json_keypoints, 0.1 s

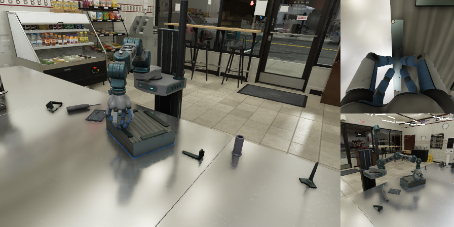R 673 307 857, 0 0 -100, -45 89 0, 28, tips 0 -24 156, 23 0 156, 0 23 156, -24 0 157. Base. Camera 1328 1029 1358, -76 -51 -41, -57 82 5
{"arm": {"points": [672.9, 307.3, 976.5, 683.5, 285.7, 856.6, 662.1, 328.3, 856.5], "thumb": [0.0, -23.6, 156.4], "index": [23.1, 0.0, 156.4], "middle": [0.0, 23.1, 156.4], "ring": [-23.5, 0.0, 156.5]}, "base": [0.0, 0.0, 0.000]}

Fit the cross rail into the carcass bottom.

{"arm": {"points": [672.1, 308.2, 975.4, 685.5, 280.8, 855.4, 658.3, 335.1, 855.4], "thumb": [0.0, -30.6, 157.4], "index": [30.1, 0.0, 157.4], "middle": [0.0, 30.1, 157.4], "ring": [-30.5, 0.0, 157.5]}, "base": [0.1, 0.0, 0.000]}
